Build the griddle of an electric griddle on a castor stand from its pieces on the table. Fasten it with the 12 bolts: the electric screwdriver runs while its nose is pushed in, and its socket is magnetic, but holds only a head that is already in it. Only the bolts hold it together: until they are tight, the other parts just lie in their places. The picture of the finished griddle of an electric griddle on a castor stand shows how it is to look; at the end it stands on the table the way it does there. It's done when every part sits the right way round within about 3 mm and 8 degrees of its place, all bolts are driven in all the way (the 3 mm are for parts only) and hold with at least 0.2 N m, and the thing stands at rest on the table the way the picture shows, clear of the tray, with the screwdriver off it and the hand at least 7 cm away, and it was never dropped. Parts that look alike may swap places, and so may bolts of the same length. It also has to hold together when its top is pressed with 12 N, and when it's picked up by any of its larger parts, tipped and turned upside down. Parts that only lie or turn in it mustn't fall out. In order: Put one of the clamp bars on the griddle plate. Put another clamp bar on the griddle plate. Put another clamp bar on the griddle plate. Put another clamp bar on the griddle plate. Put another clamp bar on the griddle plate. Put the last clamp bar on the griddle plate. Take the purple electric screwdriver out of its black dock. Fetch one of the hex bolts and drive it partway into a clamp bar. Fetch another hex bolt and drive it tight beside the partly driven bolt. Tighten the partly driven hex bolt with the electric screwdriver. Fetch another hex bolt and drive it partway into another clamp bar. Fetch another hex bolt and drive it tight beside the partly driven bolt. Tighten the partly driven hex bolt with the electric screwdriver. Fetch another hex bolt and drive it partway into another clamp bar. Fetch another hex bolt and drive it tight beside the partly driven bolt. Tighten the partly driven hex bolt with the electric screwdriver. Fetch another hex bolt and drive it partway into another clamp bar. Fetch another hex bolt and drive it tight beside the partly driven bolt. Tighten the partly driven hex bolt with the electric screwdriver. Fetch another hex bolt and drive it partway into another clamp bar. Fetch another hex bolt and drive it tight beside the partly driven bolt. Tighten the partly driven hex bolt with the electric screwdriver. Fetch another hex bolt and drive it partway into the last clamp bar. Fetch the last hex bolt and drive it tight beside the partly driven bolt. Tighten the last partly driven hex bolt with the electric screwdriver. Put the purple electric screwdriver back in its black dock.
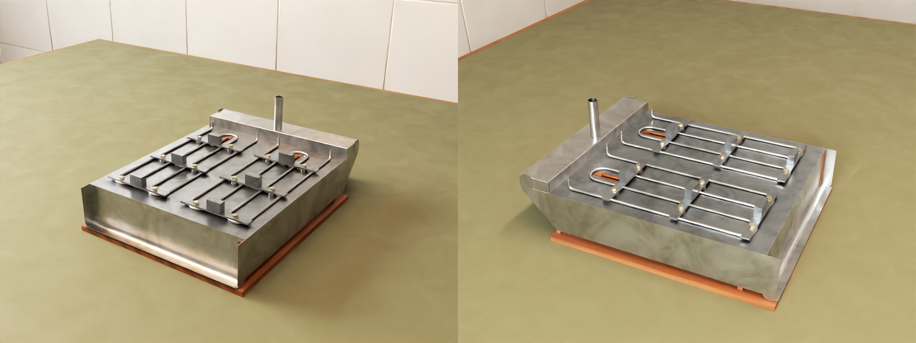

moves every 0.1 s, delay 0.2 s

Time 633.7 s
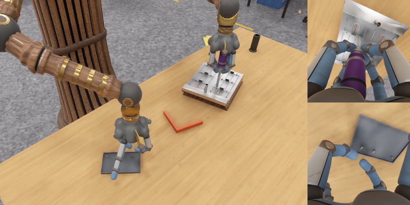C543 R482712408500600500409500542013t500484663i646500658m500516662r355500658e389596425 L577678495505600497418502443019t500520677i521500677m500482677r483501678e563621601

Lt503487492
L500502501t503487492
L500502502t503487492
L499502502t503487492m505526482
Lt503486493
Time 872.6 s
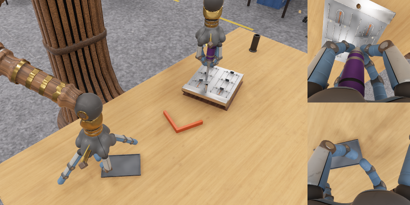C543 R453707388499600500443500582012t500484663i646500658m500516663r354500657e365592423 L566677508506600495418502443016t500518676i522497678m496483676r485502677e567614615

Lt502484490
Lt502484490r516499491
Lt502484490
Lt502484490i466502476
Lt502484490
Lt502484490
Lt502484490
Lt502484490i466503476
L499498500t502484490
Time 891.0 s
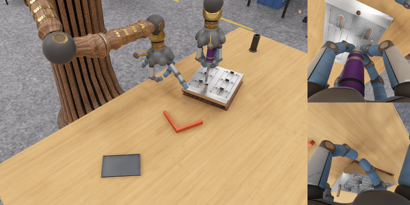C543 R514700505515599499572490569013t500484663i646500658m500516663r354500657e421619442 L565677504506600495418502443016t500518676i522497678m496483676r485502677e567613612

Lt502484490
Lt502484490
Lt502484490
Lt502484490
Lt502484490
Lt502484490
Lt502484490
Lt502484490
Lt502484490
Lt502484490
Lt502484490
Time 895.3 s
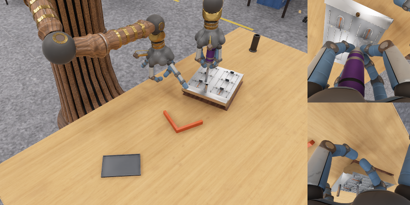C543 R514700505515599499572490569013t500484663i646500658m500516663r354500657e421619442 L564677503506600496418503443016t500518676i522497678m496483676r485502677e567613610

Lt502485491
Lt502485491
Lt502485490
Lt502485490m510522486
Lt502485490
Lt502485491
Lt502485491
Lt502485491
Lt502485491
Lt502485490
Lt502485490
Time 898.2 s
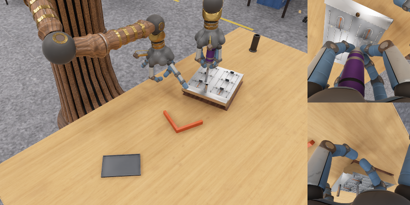C543 R514700505515599499572490569013t500484663i646500658m500516663r354500657e421619442 L564677503506600496418503443016t500518676i522497678m496483676r485502677e567613610

Lt502485491
Lt502485491r516498491
Lt502485491
Lt502485491
Lt502485491
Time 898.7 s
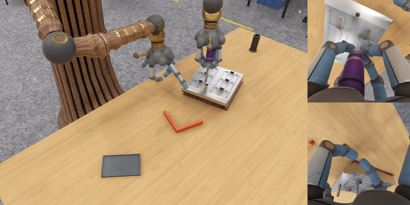C543 R514700505515599499572490569013t500484663i646500658m500516663r354500657e421619442 L564677503506600496418503443016t500518676i522497678m496483676r485502677e567613610

Lt502485491
Lt502485491
Lt502485490
Lt502485490
L498498501t502485491
L499498501t502485491
L499498501t502485491
Lt502485491
L499498501t502485491
L499497502t502485491
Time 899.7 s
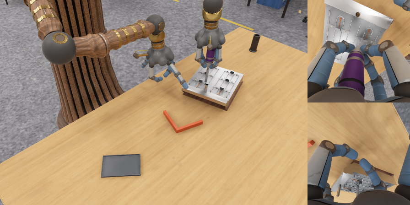C543 R514700505515599499572490569013t500484663i646500658m500516663r354500657e421619442 L564677504506600496418502443016t500518676i522497678m496483676r485501677e567613611

Lt502485491
L499498501t502485491
Lt502485490
L499498502t502485490m509522486
Lt503485491
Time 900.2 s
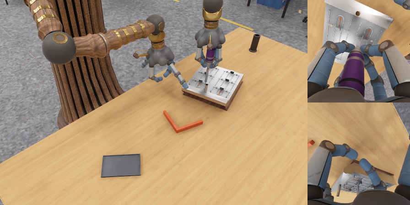C543 R514700505515599499572490569013t500484663i646500658m500516663r354500657e421619442 L565677504506600495418502443016t500518676i522497678m496483676r485501677e567613611

Lt503485491
Lt503485491
L499498500t503485491r516499491
Lt503485491
Lt503485491
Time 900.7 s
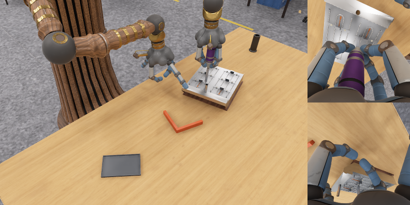C543 R514700505515599499572490569013t500484663i646500658m500516663r354500657e421619442 L565677505506600495418502443016t500518676i522497678m496483676r485501677e567613612

Lt503485490
Lt503485490
Lt503485490
Lt503485491
Lt503485491
Lt503485491
Lt503485491
Lt503485491
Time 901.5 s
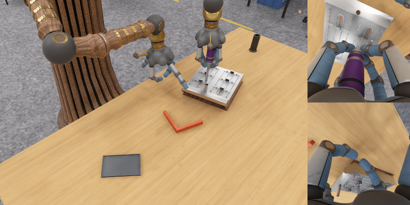C543 R514700505515599499572490569013t500484663i646500658m500516663r354500657e421619442 L565677505506600495418502443016t500518676i522497678m496483676r485502677e567613612

Lt503485491
Lt503485491
Lt503485491
Lt503485490
Lt503485490
Lt503485491
Lt503485491
Lt503485491
Lt503485491
Lt503485491
Lt503485491
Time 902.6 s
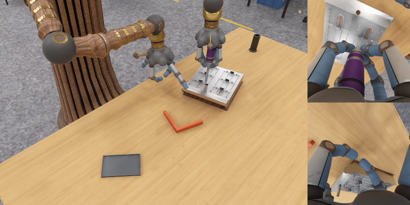C543 R514700505515599499572490569013t500484663i646500658m500516663r354500657e421619442 L565677505506600495418502443016t500518676i522497678m496483676r485502677e567613612

Lt503485491
Lt503485491
Lt503485490
Lt503485490
Lt503485491
Lt503485491
Lt503485491
Lt503485491
Lt503485491
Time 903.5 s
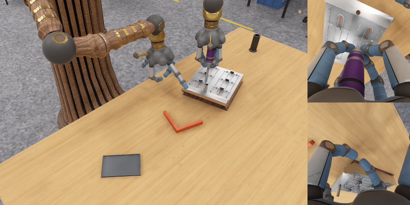C543 R514700505515599499572490569013t500484663i646500658m500516663r354500657e421619442 L565677505506600495418502443016t500518676i522497678m496483676r485502677e567613612

Lt503485491
Lt503485491
Lt503485491
Lt503485490
Lt503485490
Lt503485491
Lt503485491
Lt503485491
Lt503485491
Lt503485491
Lt503485491
L499497500t503485491
L498496500t503485491
L498495500t503485490
L499495501t503485490
L500495501t503485491
L500496501t503485491
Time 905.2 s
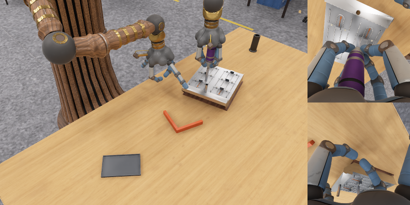C543 R514700505515599499572490569013t500484663i646500658m500516663r354500657e421619442 L565677505506600495418502443016t500518676i522497678m496483676r485502677e567613612

L502497502t503485491
L503498503t503485491
L503498503t503485491
L503499502t503485491
L503499501t503485491
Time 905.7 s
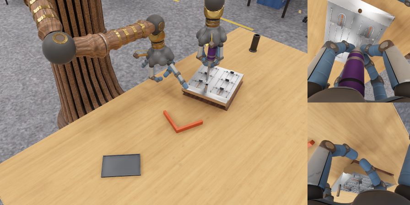C543 R514700505515599499572490569013t500484663i646500658m500516663r354500657e421619442 L566676505506600495418502443016t500518676i522497678m496483676r485502677e567612613

L501499501t503485491
L499499501t503485491
L498500501t503485491
L498501500t503485491
Lt503485491e500498498
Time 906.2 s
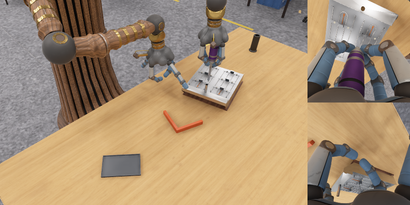C543 R514700505515599499572490569013t500484663i646500658m500516663r354500657e421619442 L568676506506600495418502443016t500518676i522497678m496483676r485502677e567613613

Lt503485491
L498498500t503485491
L498499499t503485491
L498498499t503485491
L498497499t503485491r516499490
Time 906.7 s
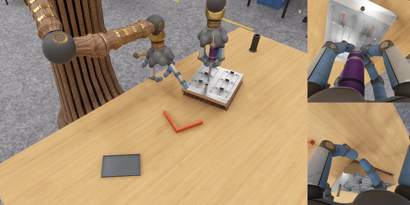C543 R514700505515599499572490569013t500484663i646500658m500516663r354500657e421619442 L568677506506600495418502443016t500518676i522497678m496483676r485502677e567612614

L498497499t503485491
L498497499t503485491
L498498499t503485491
L498498499t503485491
L497498498t503485491
